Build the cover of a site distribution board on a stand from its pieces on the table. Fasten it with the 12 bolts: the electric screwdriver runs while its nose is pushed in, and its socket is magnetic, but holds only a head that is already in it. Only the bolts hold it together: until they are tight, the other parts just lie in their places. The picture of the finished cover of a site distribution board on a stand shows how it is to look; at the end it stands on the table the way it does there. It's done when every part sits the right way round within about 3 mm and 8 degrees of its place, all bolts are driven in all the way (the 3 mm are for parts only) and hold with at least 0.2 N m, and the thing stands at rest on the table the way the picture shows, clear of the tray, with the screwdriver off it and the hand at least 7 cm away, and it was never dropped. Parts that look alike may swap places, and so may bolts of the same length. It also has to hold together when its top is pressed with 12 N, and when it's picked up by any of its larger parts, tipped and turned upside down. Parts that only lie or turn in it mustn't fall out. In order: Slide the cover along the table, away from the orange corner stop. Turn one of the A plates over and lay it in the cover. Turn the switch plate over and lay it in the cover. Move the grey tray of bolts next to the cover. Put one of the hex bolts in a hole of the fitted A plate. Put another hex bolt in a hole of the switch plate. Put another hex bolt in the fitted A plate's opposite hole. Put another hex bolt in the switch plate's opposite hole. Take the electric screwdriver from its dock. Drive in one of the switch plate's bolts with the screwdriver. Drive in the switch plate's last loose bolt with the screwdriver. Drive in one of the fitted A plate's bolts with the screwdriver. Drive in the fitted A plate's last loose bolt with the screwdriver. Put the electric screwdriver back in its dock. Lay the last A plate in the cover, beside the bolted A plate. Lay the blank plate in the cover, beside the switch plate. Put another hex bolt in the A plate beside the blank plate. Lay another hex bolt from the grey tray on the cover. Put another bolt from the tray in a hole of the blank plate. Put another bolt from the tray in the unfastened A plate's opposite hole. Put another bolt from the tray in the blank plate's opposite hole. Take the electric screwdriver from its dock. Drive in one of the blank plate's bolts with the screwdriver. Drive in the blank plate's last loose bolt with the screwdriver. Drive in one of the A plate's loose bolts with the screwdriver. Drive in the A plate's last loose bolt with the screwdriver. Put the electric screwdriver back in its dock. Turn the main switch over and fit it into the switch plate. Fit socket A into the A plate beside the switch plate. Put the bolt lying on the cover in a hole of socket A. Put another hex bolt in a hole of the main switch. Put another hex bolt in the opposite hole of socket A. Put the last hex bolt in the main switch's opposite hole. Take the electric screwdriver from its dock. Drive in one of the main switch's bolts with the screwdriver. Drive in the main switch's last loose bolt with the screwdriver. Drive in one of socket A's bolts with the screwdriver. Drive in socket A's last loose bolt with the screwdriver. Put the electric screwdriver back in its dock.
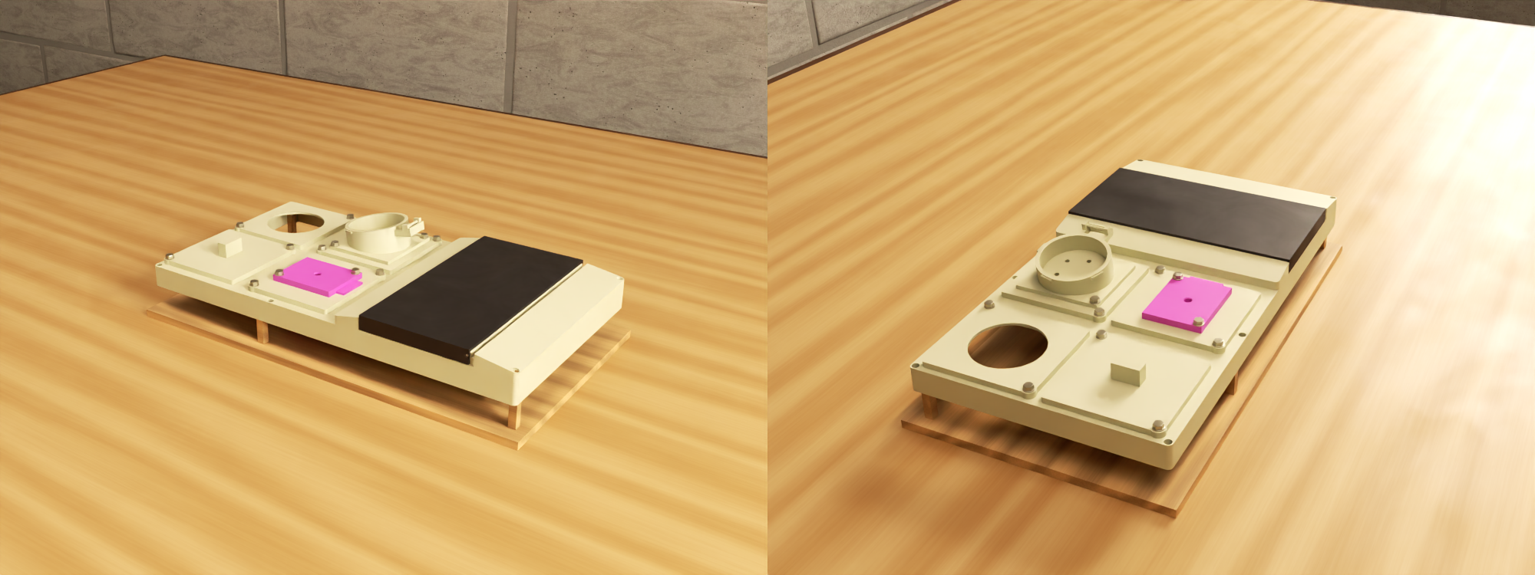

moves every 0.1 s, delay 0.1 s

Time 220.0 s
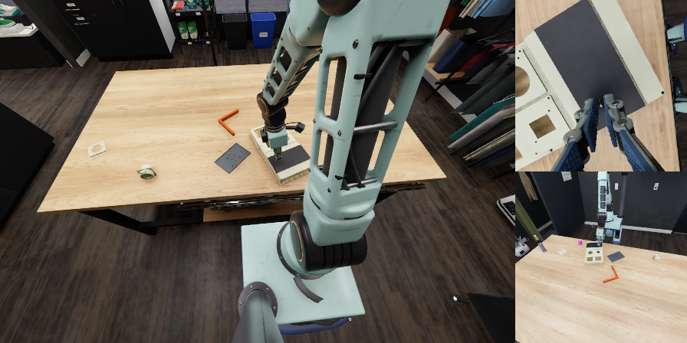C560 R522647352515599502519500402012e524505303

R497499501508500465500
R496499501508499463504
R496499501508499462500
R497499500508500463500
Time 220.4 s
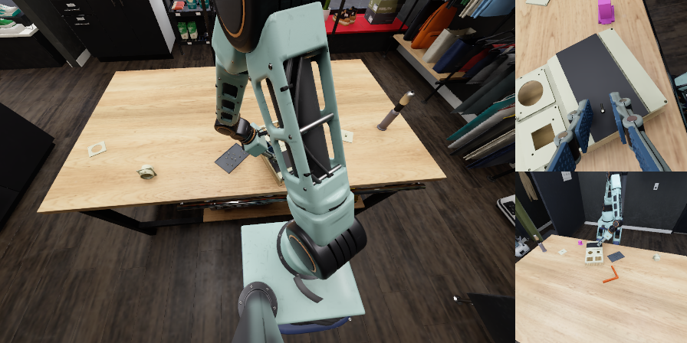C560 R521646352565575512519500402032e500516311

R496500499508499464500
R496500499507499468500
R498500499505500477500
R499500500502500487500
